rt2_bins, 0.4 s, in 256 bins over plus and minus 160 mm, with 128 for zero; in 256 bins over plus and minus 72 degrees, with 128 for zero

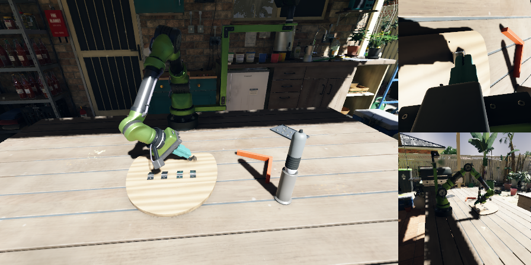R 355 16 50, -35 66 -66, 1 71 71, 1. Camera 906 29 422, -88 5 -47, 7 100 -2

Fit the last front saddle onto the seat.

0 128 128 130 128 127 129 245
